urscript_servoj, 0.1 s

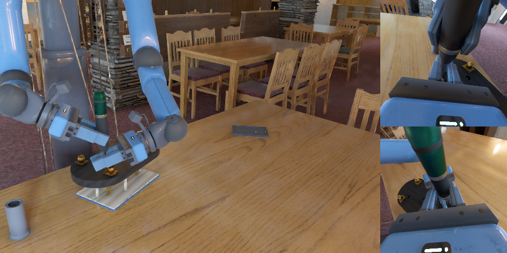R joints 12 4 101 61 -87 110, 526 -108 212, 35 81 -46, 91 -41 -2, 30. L joints -16 29 45 74 -82 76, 521 -126 139, -19 -93 -30, -98 20 0, 14. Torso joints 724. Base. Camera 1291 -403 573, -74 55 -38, 58 81 3
servoj([0.2013, 0.0631, 1.7690, 1.0595, -1.5153, 1.9208]) # right
rq_move(174) # right
servoj([-0.2722, 0.5089, 0.7784, 1.2853, -1.4281, 1.3234]) # left
rq_move(216) # left
set_torso([0.724])
set_base([0.000, 0.000, 0.0000])

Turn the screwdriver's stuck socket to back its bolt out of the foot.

servoj([0.1994, 0.0604, 1.7650, 1.0490, -1.5157, 1.9204]) # right
rq_move(255) # right
servoj([-0.2729, 0.5041, 0.7878, 1.2854, -1.4279, 1.3208]) # left
rq_move(226) # left
set_base([0.000, 0.000, 0.0005])
